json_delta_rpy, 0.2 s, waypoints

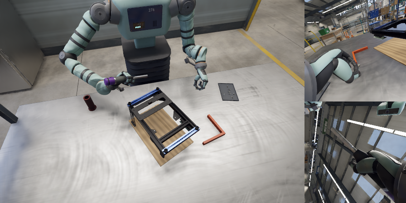R 473 -136 256, 83 56 6, -34 40 85, 0, tips 31 55 86, 16 28 63, 5 27 62. L 446 212 107, 30 -40 -87, -92 -35 -15, 0, tips 15 -35 89, 16 -46 90, 6 -37 56. Base. Camera 993 -133 744, -63 10 -77, 20 98 -4

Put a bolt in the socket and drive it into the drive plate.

{"right": {"position": {"x": -0.7, "y": 0.2, "z": 1.4}, "rotation": {"roll": -0.3, "pitch": 0.2, "yaw": 0.0}, "thumb": {"thumb_x": -2.2, "thumb_y": 7.6, "thumb_z": -5.0}, "index": {"index_x": 1.8, "index_y": 8.0, "index_z": -22.0}, "middle": {"middle_x": -0.5, "middle_y": 13.0, "middle_z": -15.0}}, "left": {"position": {"x": -5.1, "y": -35.3, "z": 9.0}, "rotation": {"roll": -1.9, "pitch": -1.8, "yaw": 0.5}, "thumb": {"thumb_x": 0.2, "thumb_y": -1.5, "thumb_z": -0.1}, "index": {"index_x": 0.6, "index_y": 2.2, "index_z": -1.0}, "middle": {"middle_x": 0.0, "middle_y": 0.2, "middle_z": -0.7}}}
